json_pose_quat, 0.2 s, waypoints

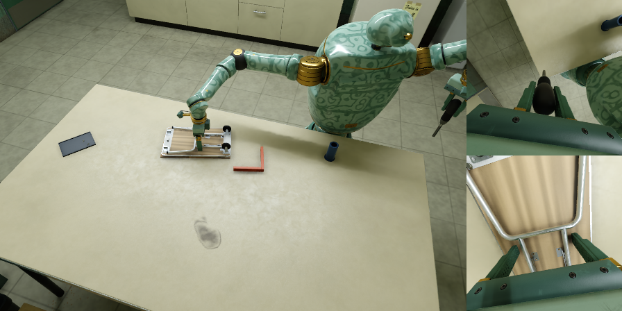R 141 -712 788, 1 0 -100, -99 17 -1, 104. L 407 194 1092, 1 -1 -100, -87 -50 -1, 34. Base. Camera 1160 -710 1854, -64 9 -76, 14 99 1
{"right": {"position": [0.141, -0.712, 0.788], "rotation": [0.005, -0.646, 0.763, -0.002], "gripper": 0.104}, "left": {"position": [0.407, 0.194, 1.092], "rotation": [0.001, 0.866, -0.500, 0.008], "gripper": 0.034}, "base": [0.000, 0.000, 0.000]}

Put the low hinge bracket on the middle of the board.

{"right": {"position": [0.141, -0.712, 0.789], "rotation": [0.006, -0.646, 0.763, -0.003], "gripper": 0.105}, "left": {"position": [0.406, 0.194, 1.093], "gripper": 0.024}}
